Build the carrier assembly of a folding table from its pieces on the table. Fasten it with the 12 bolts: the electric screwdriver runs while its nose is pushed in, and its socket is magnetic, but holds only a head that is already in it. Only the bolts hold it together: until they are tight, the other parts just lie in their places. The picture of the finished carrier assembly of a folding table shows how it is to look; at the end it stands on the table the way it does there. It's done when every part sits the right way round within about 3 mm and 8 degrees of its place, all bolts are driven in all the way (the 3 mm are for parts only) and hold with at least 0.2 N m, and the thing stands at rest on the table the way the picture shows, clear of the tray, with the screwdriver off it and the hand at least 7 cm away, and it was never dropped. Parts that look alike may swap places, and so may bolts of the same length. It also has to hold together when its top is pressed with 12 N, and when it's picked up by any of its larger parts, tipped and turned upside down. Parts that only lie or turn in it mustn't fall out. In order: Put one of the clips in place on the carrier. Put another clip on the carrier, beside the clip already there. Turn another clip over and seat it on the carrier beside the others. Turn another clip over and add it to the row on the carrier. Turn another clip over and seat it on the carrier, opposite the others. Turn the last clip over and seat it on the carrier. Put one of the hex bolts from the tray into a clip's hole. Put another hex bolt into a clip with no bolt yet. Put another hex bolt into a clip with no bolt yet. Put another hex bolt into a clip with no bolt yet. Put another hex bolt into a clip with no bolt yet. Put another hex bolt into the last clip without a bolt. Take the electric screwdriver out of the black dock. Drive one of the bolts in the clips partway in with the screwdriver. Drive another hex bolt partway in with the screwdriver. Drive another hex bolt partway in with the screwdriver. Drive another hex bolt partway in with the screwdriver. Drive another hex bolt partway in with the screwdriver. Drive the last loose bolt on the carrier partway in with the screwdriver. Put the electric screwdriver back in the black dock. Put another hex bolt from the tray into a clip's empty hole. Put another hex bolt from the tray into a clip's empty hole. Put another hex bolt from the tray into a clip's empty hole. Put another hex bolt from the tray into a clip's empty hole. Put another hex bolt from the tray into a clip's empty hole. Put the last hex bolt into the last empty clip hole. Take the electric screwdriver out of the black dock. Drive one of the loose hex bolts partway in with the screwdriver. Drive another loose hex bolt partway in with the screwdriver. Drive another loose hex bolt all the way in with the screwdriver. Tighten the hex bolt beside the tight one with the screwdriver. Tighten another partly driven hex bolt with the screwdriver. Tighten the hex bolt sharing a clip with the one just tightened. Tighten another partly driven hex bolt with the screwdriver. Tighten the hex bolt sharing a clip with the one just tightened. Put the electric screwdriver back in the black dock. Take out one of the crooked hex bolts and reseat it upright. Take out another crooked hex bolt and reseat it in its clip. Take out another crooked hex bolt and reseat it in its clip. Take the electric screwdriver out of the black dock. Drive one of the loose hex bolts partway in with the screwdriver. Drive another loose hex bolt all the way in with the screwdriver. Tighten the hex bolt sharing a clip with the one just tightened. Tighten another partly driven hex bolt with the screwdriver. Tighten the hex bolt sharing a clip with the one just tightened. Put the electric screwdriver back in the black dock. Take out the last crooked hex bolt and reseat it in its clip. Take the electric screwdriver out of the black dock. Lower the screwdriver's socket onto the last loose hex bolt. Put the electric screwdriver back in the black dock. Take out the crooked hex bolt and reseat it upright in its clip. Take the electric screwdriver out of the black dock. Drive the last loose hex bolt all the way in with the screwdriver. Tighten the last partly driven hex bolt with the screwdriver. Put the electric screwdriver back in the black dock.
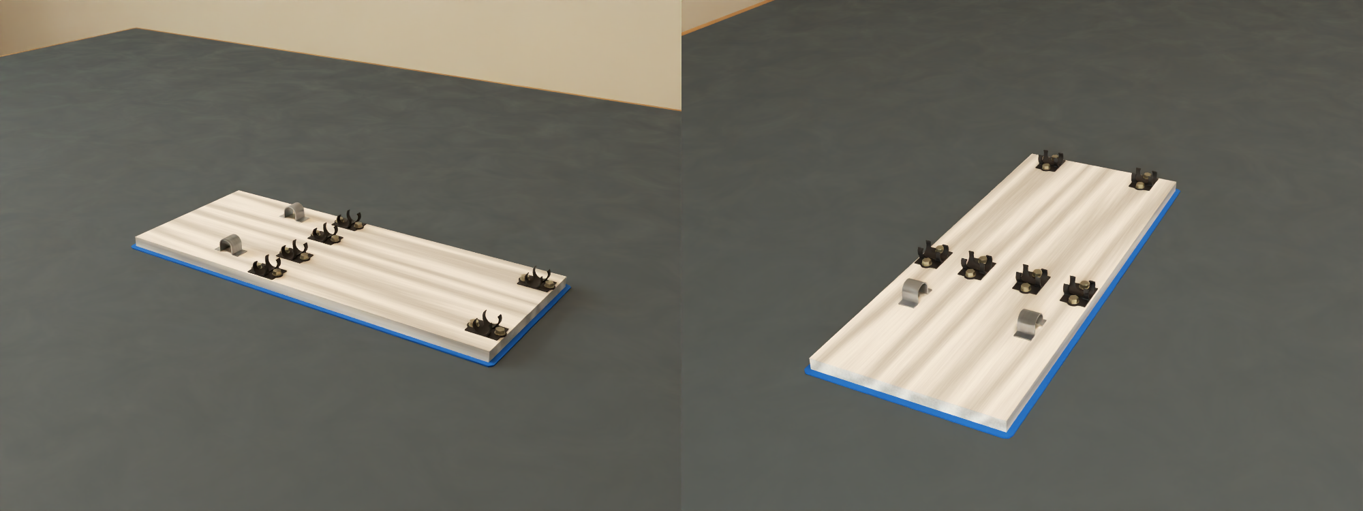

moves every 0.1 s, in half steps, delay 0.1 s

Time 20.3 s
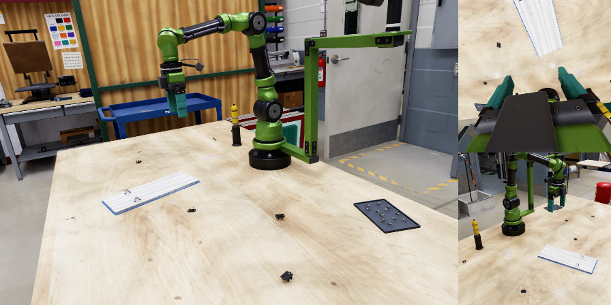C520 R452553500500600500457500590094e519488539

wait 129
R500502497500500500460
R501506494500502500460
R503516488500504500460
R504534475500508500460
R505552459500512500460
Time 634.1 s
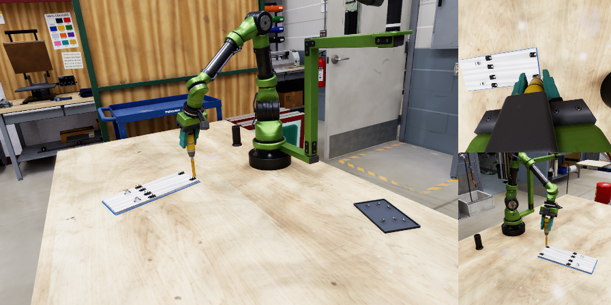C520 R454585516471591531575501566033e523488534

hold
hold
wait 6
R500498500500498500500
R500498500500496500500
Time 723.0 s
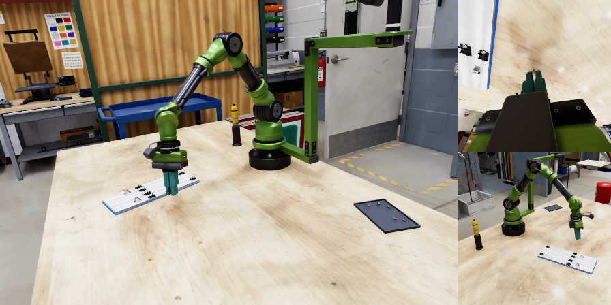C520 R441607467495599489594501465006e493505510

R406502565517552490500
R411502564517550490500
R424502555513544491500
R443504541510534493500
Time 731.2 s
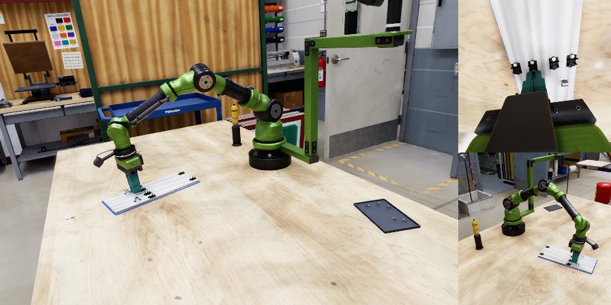C520 R408616493505600506565501424006e474526506

hold
hold
hold
Re503506488
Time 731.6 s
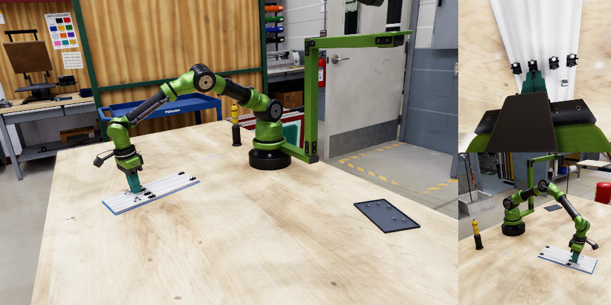C520 R408616493505600506565501424006e474526506

hold
hold
hold
hold
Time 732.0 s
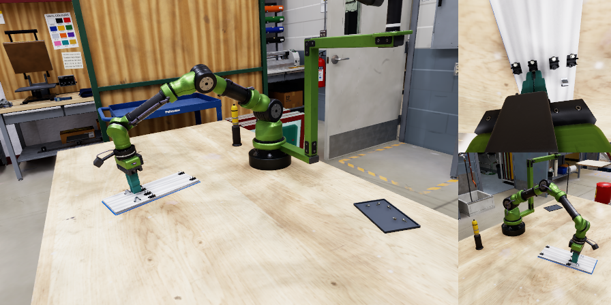C520 R408616493505600506565501424006e475527505

R500504500
R500502500
R500500500
R500498500500504500500
R500498500500508500500
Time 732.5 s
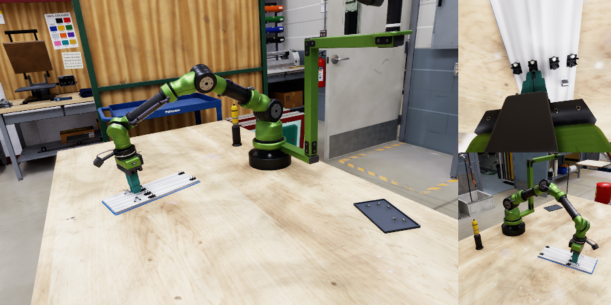C520 R408616493505600506565501424006e475527505

R500498500500508500500
R500500500500506500500
R500502500
R500504500
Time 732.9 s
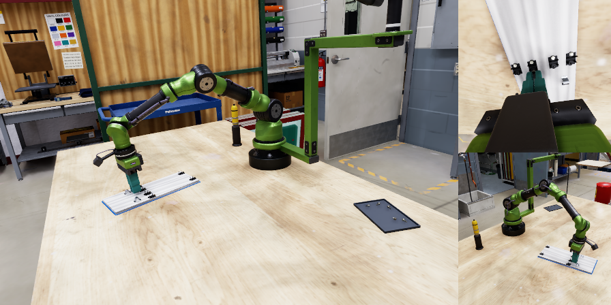C520 R408616493506600506561501421006e475527505

R500504500
R500504500
hold
hold
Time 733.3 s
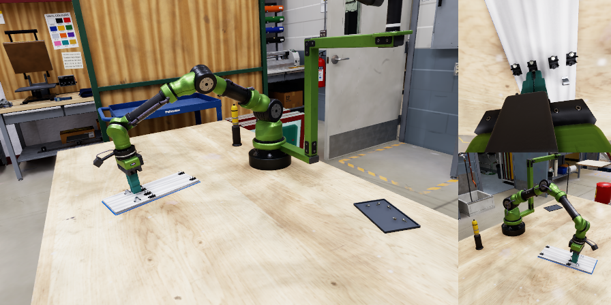C520 R408616493506600506561501421006e475527504

hold
hold
Re501506492
hold
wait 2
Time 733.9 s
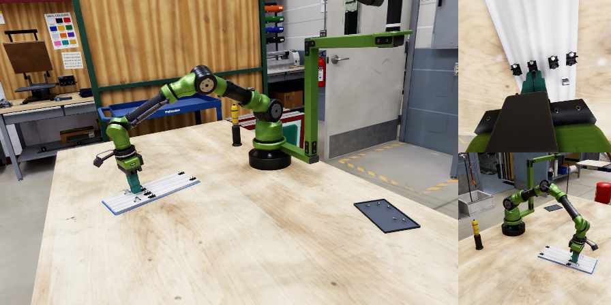C520 R408616493506600506561501421006e475528503

hold
R500502500500500500514
R500502500500500500507
hold
hold
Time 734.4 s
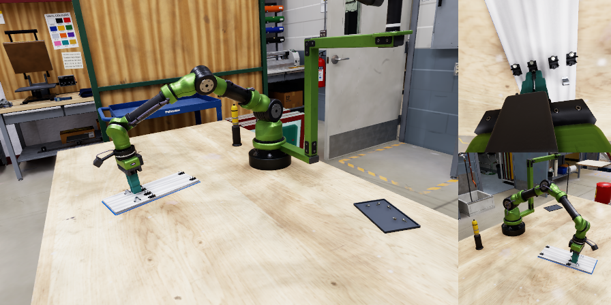C520 R408616493506600506561501421020e475528503

hold
hold
hold
R499496498
R499494498
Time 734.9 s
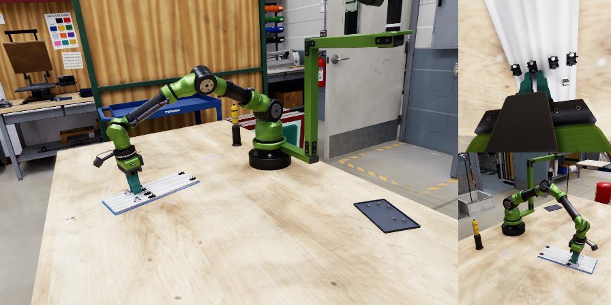C520 R408616493506600506561501421013e475528503

R499490498
R500486500
R500484500
R500490500
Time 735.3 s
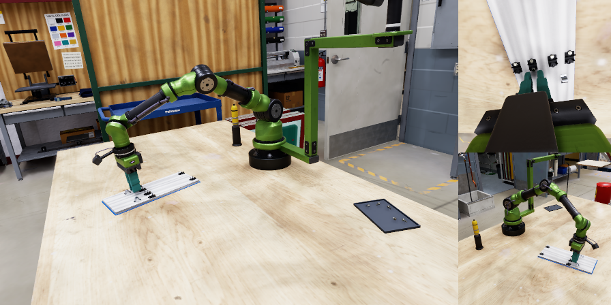C520 R408613493506600506561501421013e475527504

R499494498
hold
hold
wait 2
Re504504492
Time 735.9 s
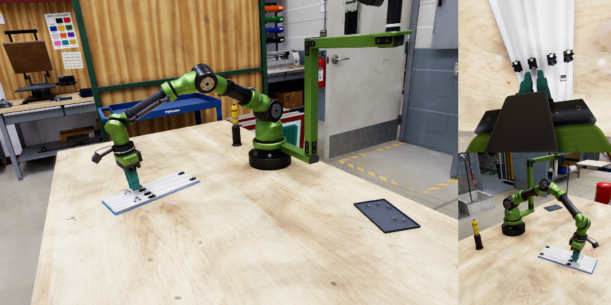C520 R408612492506600506561501421013e475527504

hold
hold
hold
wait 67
R500496500
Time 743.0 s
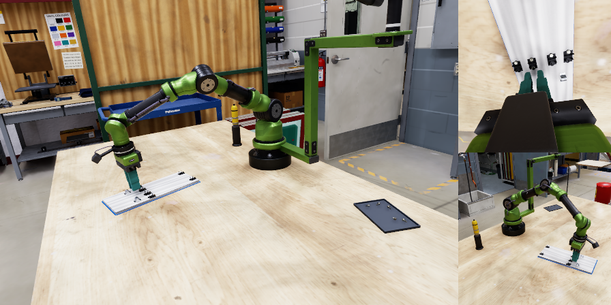C520 R408612492506600506561501421013e476527503

R500492500
R500480500
R502468499500498500500
R511466492500490500500
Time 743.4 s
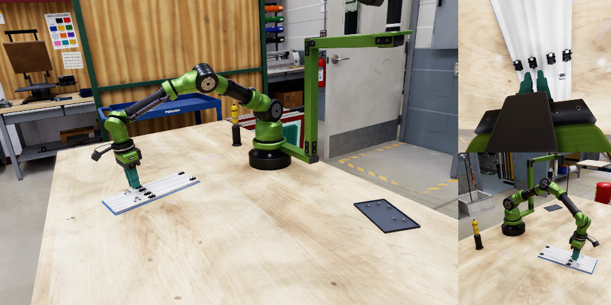C520 R408608492506600506562501421013e477525503

R525476480500476500500
R543490467500460500500
R562498453502444499500
R577502442502432499500
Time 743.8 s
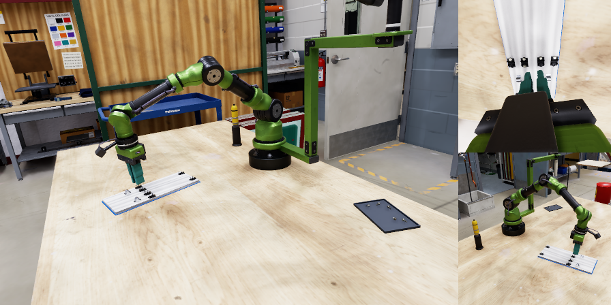C520 R417605486504600508581501441013e484519501

R584502439502426499500
R588502441502424499500
R588502441500422497500
R588502444500422497500
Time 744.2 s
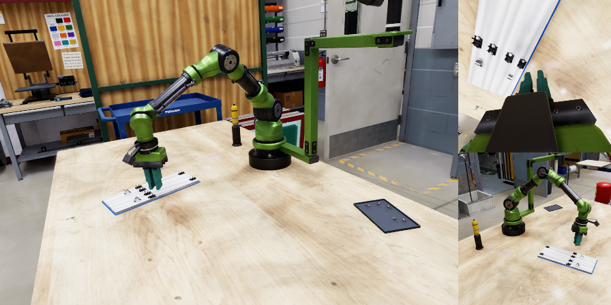C520 R435606473500600510600501494013e495511500

R587502447502424499500
R589504448502424499500
R588504451502424499500
R586502455500424500500
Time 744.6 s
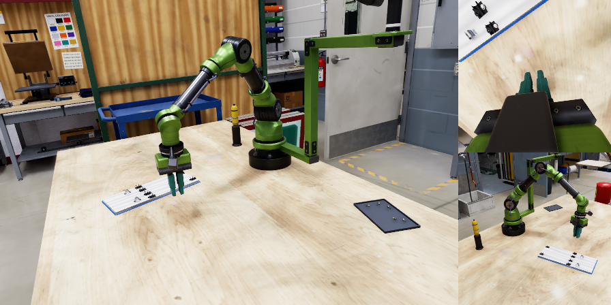C520 R454607462495599509587500549013e505506500

R584502459500424500500
R586502462502424499500
R586502465502424499500
R585502468500424500500
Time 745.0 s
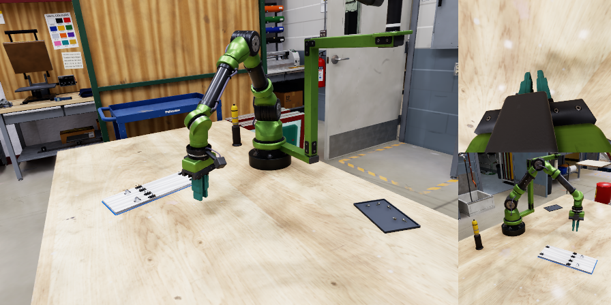C520 R473607453491599505546500589013e512502502

R586502472500424500500
R586502475502424499500
R584504479502424499500
R582502480500424500500
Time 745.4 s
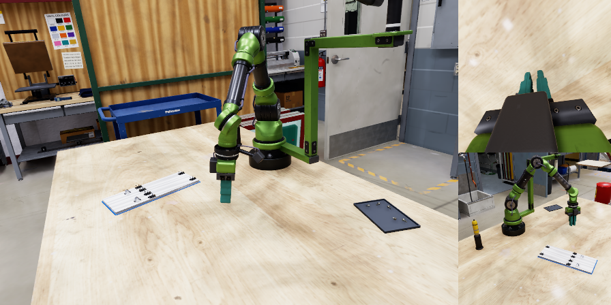C520 R491607448489599500491499600013e516500504

R582502483500424500500
R581502486500424500500
R579502487499424498500
R579504490499422498500
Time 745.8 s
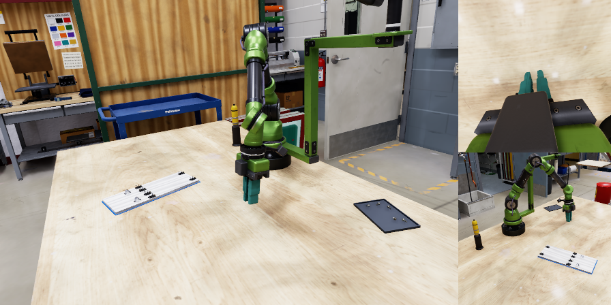C520 R508608444491599493438500579013e519498505

R579504493500422500500
R579504493500424500500
R578502495500424500500
R578502498500424500500
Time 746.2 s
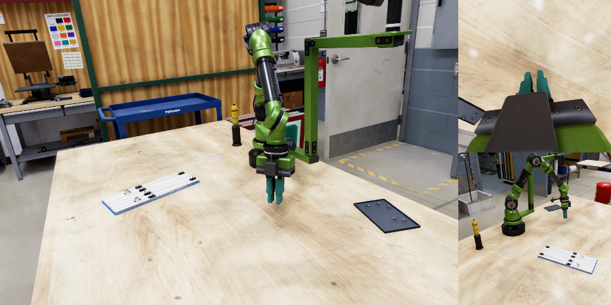C520 R525609443496599489405499532013e521498505

R579502500500424500500
R579502500500424497500
R582502500499422498500
R581502503499424498500
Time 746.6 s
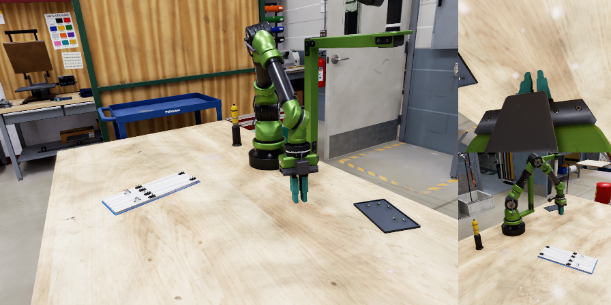C520 R543609443503599489403500476013e521499503

R582504505500424500500
R582504505500424500500
R584502506499422498500
R584502506499422498500
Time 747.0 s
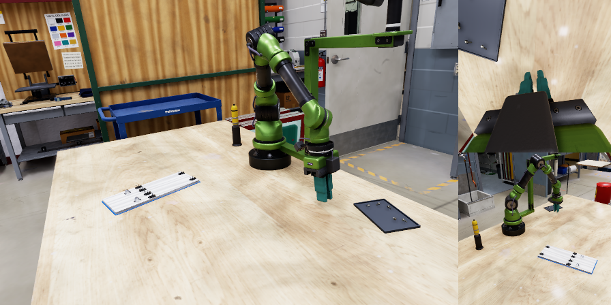C520 R560610444509599492432500427013e522502499

R586502507499424498500
R589502507502424499500
R589500507502422499500
R589502507499424498500e510546453
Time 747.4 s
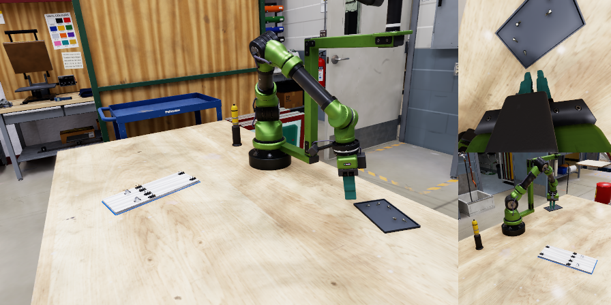C520 R579610446513599499483501402013e525509491

R590502509499426498500e510554449
R579502507499434498500e512558452
R564504506499448498500e511554460
R541508505499466498500e507544468
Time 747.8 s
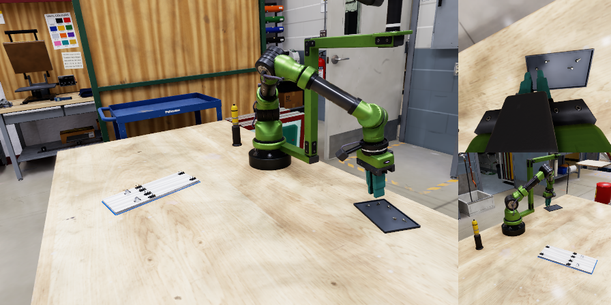C520 R596610447513599504530500405013e528520480

R522516504500484500500
R508518501500494500500e499524486
R502516499
hold
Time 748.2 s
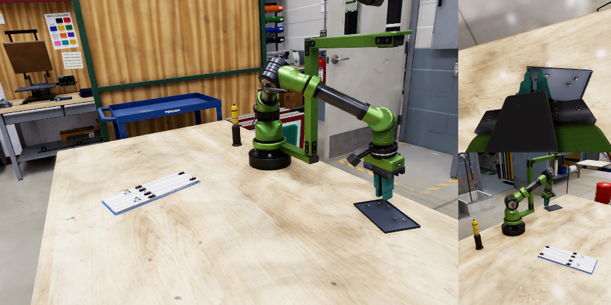C520 R599614448513599505538500408013e528526477

R500504500
hold
hold
hold
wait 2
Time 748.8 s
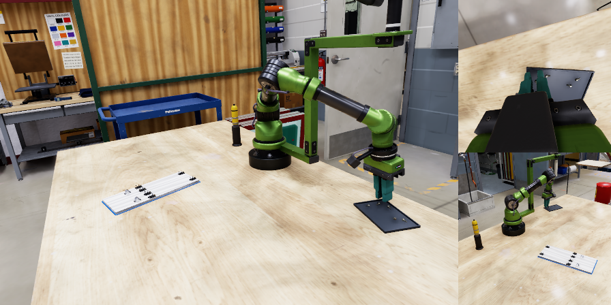C520 R599614448513599505538500407013e528526477

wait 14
R500500500500500497500
R499500498503500493500
R497500500505500486500
R497500500508500480500
R494500499511500475500
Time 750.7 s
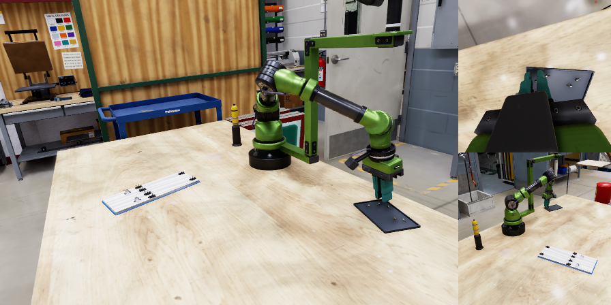C520 R598614448520598508538500407013e522528476

R494500499512500472500
R496500498510500476500
R497502500508500484500
R499504498504500492500
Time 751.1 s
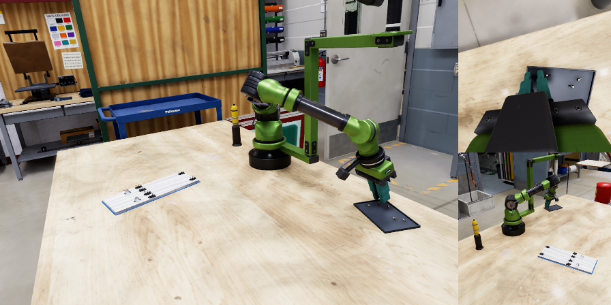C520 R598614447537592515538500407013e513534475

R499506498
R500508500
R500510500
hold
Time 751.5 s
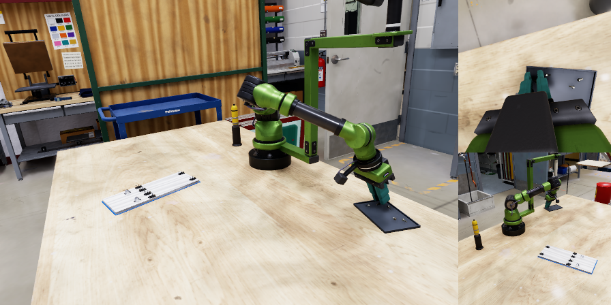C520 R597615447539591516538500407013e512536474

R500504500
hold
hold
hold
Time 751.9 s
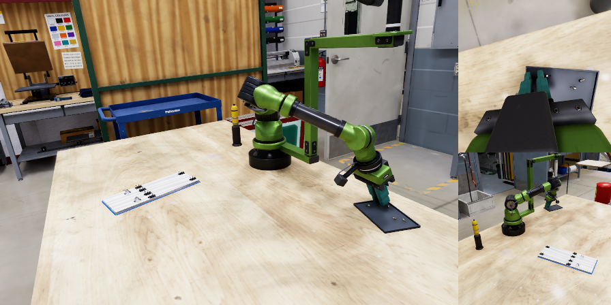C520 R597616447539591516538500407013e512536474

hold
Re520468510
hold
hold
hold
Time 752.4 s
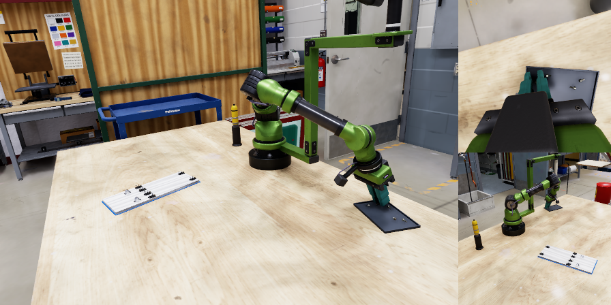C520 R597616447539591516538500407013e515532475

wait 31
R500500500500500500496
hold
R500500500500500500496
R500500500500500500504
R500500500500500500504
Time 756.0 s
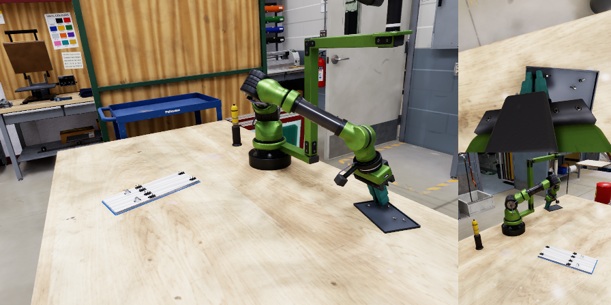C520 R597616447539591516538500407007e515532475

R500500500500500500504
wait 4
R500500500500500500504
hold
hold
hold
R500496500
R500492500
R500488500
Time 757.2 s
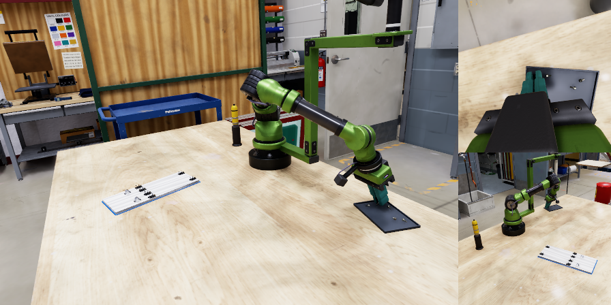C520 R597616447539591516538500407006e515531476

R500486500
R499488498500508500500
R498494497500518500500
R497500492500538500500
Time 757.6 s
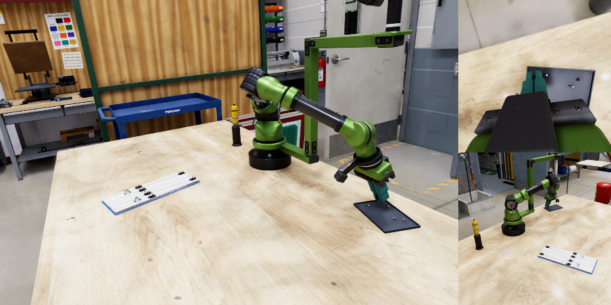C520 R597613447539591514534500406006e514529477

R495500489499558498500
R491500484499576498500
R489500481502588499500
R489500481502594499500
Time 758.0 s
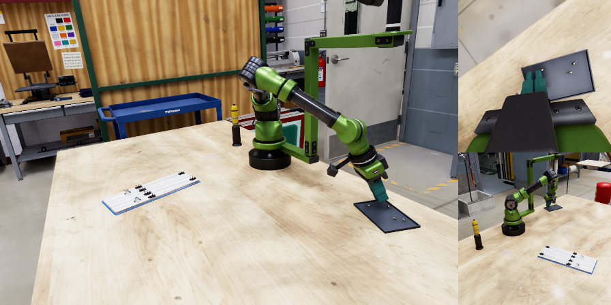C520 R596613444542591495488500401006e517518483

R487500482500592500500
R488498487500578500500e585444549
R490496490500560500500e547474528
R491498491500550500500e516494508
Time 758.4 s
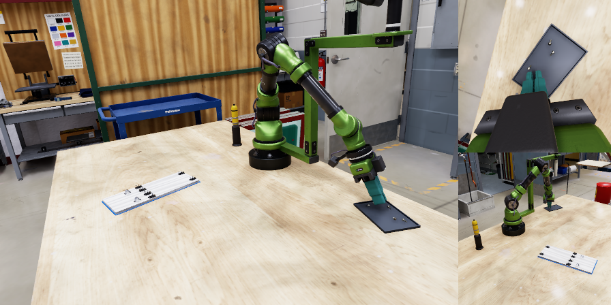C520 R593613441532591472434500425006e532507493

R490500493500548500500e503502498
R489500491500558500500e501508492
R485500489500574500500e504514485
R482498486499586498500e505522476
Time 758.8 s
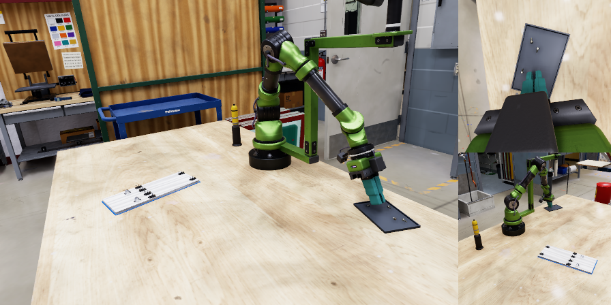C520 R591613439518591462410500457006e533508491

R481500487499590498500e504532468
R479500488500592500500e503544460
R480500492500594500500e504554455
R482500496500590500500e504558455
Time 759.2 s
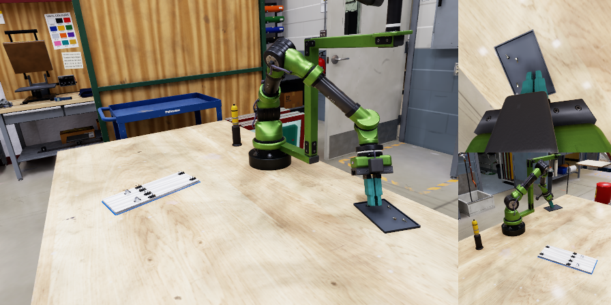C520 R587613437491591459402500522006e534517483

R483500497500578500500e502558459
R487502499500560500500e502550469
R490504500498538501500e500534480
R494506499498518501500
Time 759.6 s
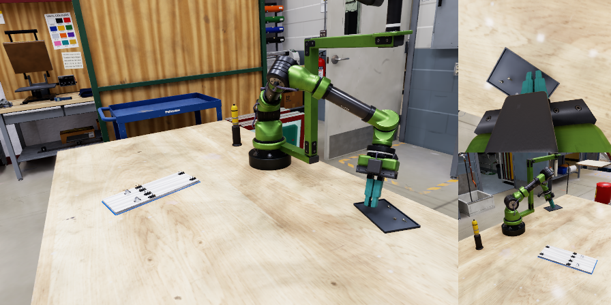C520 R584613436472591469427500568006e534527476

R497508500500506500500e499516491
R500510500
R500510500e493518490
R500510500
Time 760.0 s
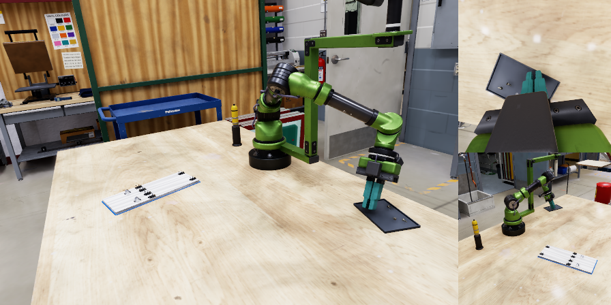C520 R583615436470591470430500571006e533530475

Re494516492
hold
hold
R500500500
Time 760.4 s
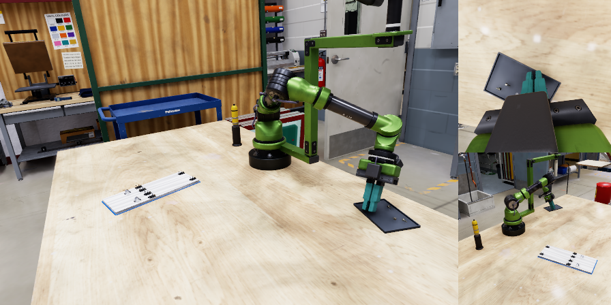C520 R583616436470591470430500571006e533532474

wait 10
R500500500500500500514
R500500500500500500508
hold
hold
hold
hold
hold
